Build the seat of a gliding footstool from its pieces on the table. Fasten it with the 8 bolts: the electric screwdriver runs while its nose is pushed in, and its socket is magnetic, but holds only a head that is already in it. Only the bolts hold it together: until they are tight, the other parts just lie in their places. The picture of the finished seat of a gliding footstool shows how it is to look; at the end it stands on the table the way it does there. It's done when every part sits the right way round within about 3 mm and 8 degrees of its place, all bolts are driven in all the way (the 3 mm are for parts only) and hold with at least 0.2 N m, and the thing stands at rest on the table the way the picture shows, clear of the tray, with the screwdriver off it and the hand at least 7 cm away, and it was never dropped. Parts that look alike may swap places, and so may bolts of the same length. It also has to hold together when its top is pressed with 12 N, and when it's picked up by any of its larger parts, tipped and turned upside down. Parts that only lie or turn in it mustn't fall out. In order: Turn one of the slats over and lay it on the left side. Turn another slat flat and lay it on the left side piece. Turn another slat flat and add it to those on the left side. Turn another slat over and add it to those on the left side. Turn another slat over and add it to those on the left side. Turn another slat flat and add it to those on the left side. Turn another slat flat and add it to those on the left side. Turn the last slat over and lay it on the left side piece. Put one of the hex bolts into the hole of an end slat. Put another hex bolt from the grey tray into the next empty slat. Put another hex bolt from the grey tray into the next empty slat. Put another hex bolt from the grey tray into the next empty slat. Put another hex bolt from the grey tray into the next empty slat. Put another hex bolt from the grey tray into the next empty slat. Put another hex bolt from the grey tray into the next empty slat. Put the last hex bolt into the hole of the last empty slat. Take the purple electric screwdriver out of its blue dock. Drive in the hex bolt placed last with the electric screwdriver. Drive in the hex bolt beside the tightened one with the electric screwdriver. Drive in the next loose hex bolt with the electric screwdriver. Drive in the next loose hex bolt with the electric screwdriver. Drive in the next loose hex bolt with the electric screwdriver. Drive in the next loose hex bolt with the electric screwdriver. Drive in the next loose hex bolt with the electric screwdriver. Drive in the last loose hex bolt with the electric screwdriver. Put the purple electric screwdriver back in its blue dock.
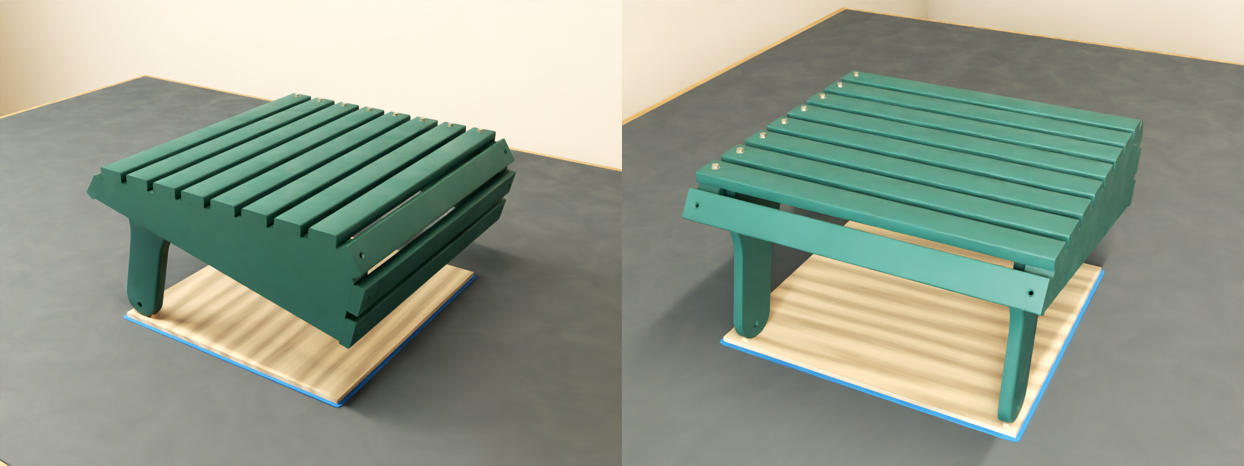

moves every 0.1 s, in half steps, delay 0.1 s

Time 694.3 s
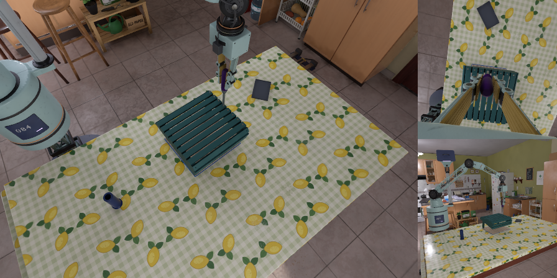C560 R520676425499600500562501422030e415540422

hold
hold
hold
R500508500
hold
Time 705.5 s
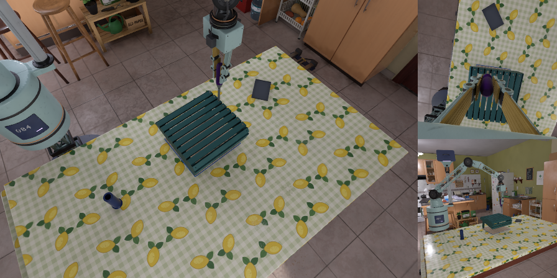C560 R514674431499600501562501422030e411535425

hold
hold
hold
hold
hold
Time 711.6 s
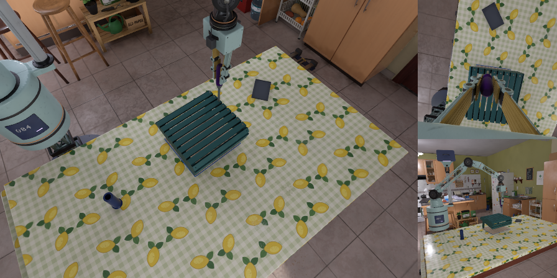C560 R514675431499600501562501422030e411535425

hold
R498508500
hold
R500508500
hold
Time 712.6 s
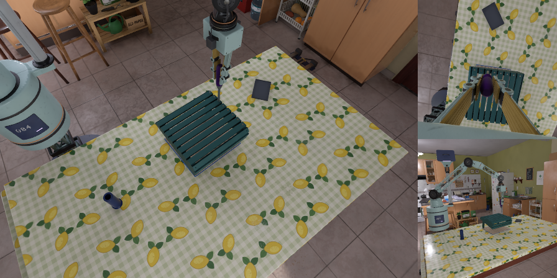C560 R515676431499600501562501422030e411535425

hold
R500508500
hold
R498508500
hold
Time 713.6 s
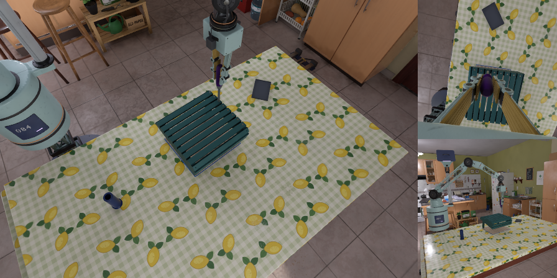C560 R514676431499600501562501422030e411535425

hold
hold
hold
hold
hold
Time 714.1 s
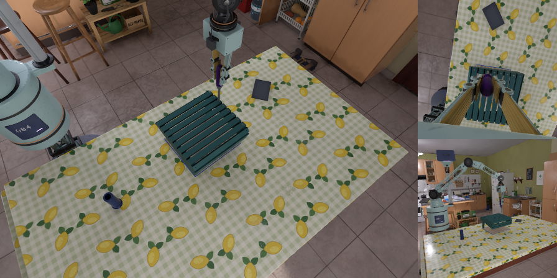C560 R514676431499600501563501422030e411536425

hold
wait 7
R500498500
R500482500
R489474507
R472470517
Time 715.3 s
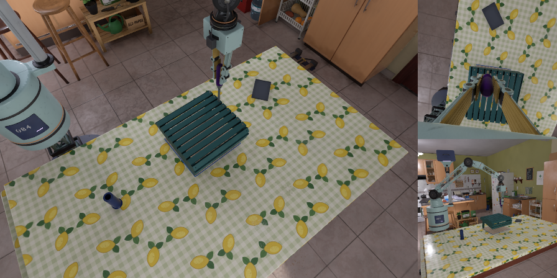C560 R514674431499600501562501422030e410534425

R465480525
R469494523
R478502516
R489500507
R498496502
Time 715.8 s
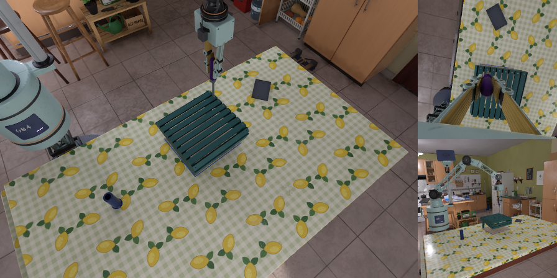C560 R507671436500600500562500422030e405528428

hold
hold
hold
hold
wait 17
R504500504
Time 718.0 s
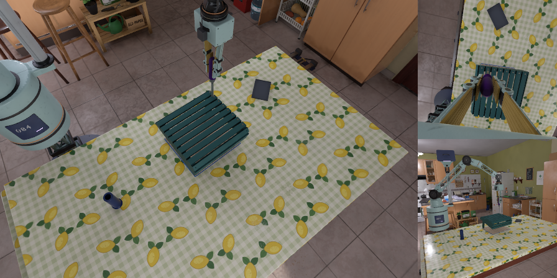C560 R507671436499600500562501422030e405528428

R509500507
R510502505
R508502503
R504502502
R502502502
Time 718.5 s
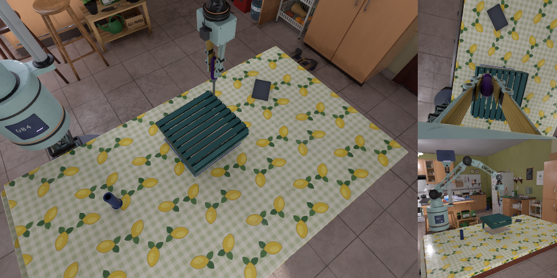C560 R509672437499600500562501422030e407530429

hold
R500500500
R500500500
R500502500
R500504500
R500504500
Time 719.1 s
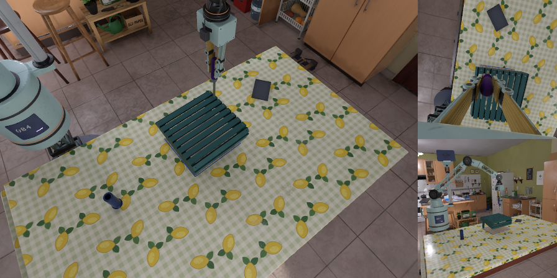C560 R509673437499600500562501422030e407531429

R500504500
R500506500
R502508500
hold
hold
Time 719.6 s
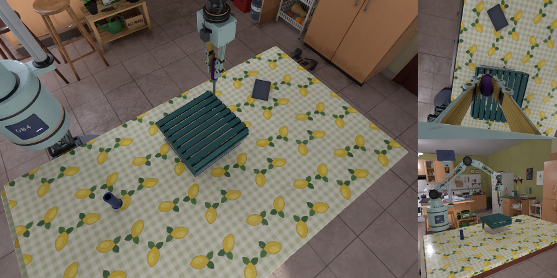C560 R509673438499600500562501422030e408531429

R498508500
hold
R498508500
R500510500
R502510500
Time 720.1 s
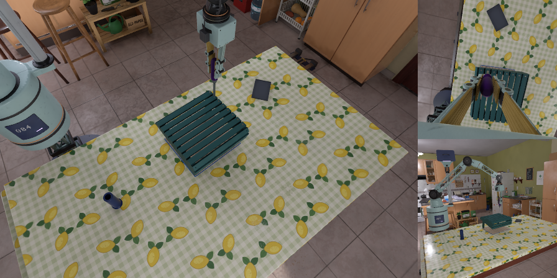C560 R509674438500600501562501422030e407531429

hold
hold
hold
hold
hold
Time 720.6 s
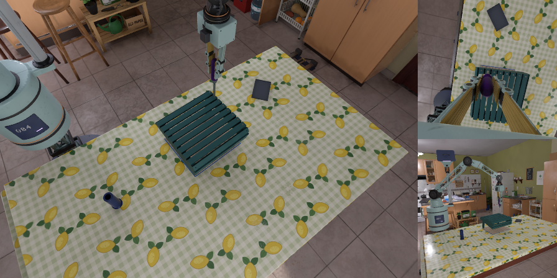C560 R509674438499600500562501422030e408531429

hold
hold
hold
hold
hold
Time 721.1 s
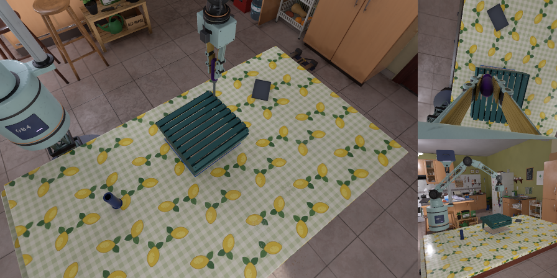C560 R509674438499600501562501422030e408531429

hold
hold
hold
hold
hold
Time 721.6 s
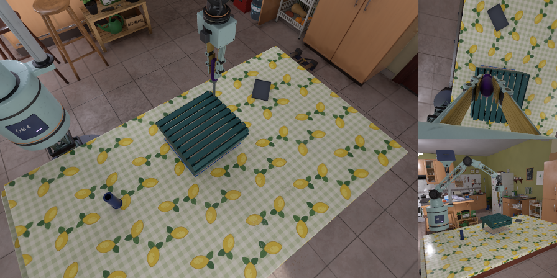C560 R509674438500600501562501422030e408531429

hold
hold
hold
hold
hold
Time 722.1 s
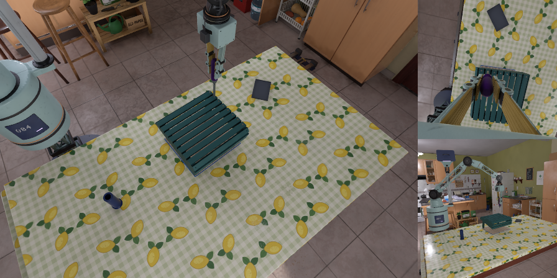C560 R509674438499600501562501422030e408531429

hold
hold
hold
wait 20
R500502500
R500490500
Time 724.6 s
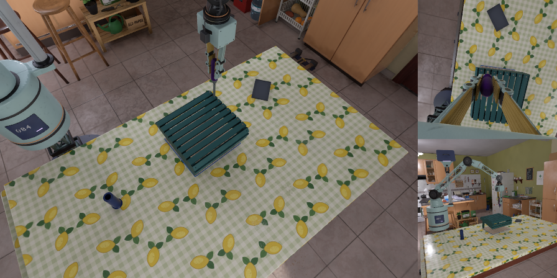C560 R509674438499600501562501422030e408531429

R496478498
R489478491
R485488488
R489498491
hold
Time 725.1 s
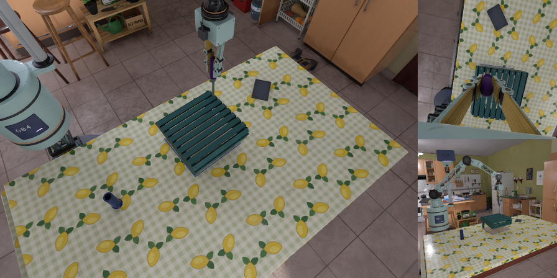C560 R507671436500600500562500422030e405528428

hold
hold
R500500500
hold
hold
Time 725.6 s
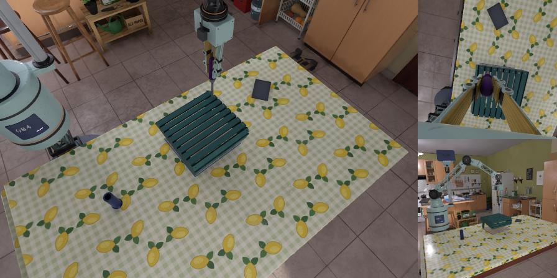C560 R507671436499600500562501422030e405528428

hold
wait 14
R500498502
R506500505
R509500507
R511502509
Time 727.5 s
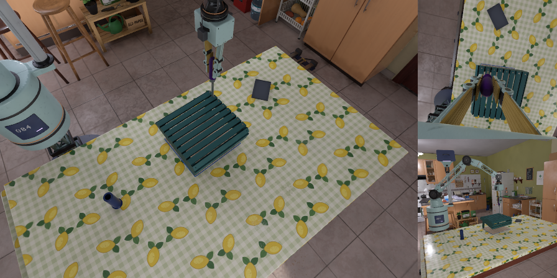C560 R508671437499600500562501422030e406529428

R507502507
R504502504
R502502502
R502502500
R502502500
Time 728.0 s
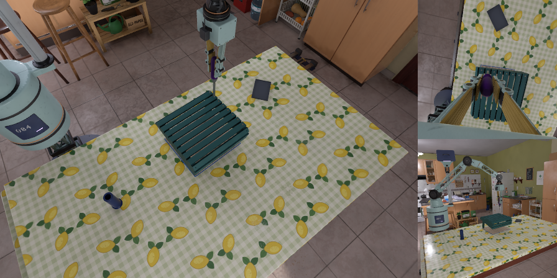C560 R509672438499600500562501422030e407530429

R500502500
hold
R500502500
R500502500
R500504500
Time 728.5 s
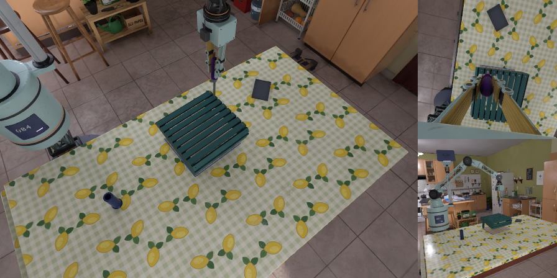C560 R509673438499600500562501422030e407531429

R500502500
R500502500
R500502500
hold
R500504500
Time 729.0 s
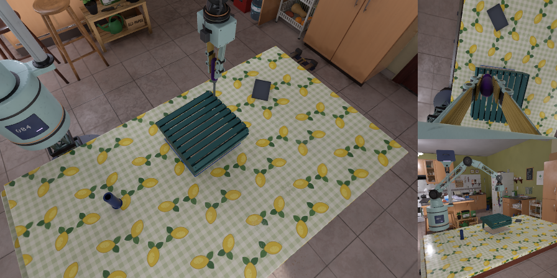C560 R509674438499600500562501422030e408531429

hold
R500506500
R500508500
hold
R500508500
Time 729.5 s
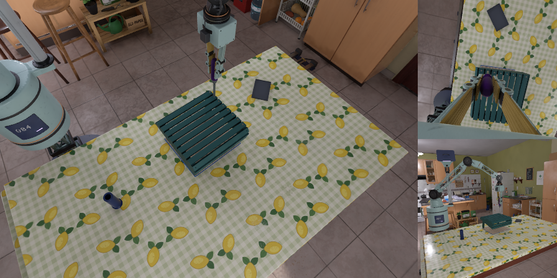C560 R509674438499600500562501422030e408531429

hold
hold
hold
hold
hold
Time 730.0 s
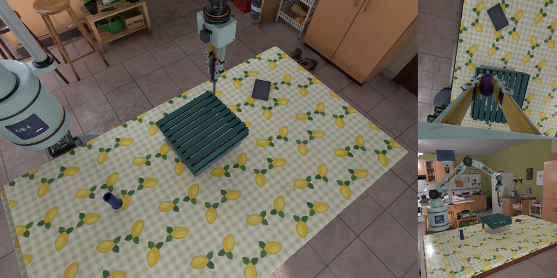C560 R509675438499600500562501422030e408532429

hold
hold
hold
hold
hold
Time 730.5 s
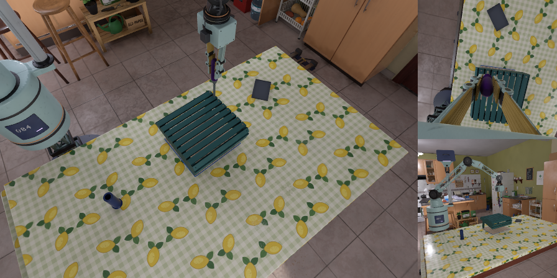C560 R509675438499600500562501422030e408532429

hold
hold
hold
hold
hold
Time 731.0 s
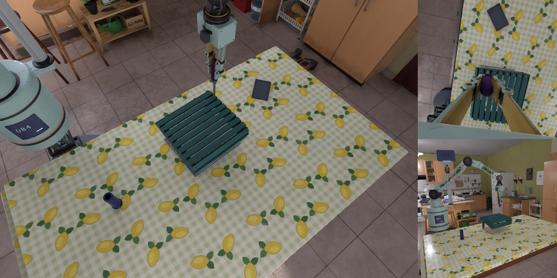C560 R509675438499600500562501422030e408532429

hold
hold
hold
hold
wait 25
R500506500
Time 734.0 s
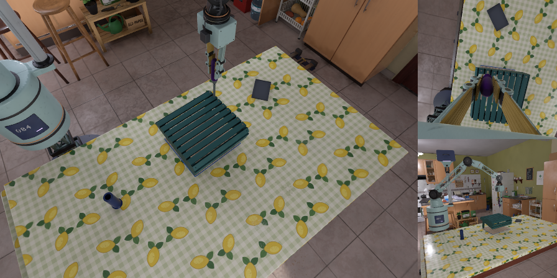C560 R509675438499600500562501422030e408532429

R502508500
R500508500
hold
hold
hold
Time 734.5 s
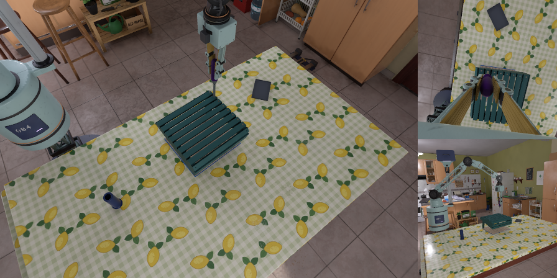C560 R509675438500600500562500422030e408532429

R500508500
hold
R500508500
hold
hold
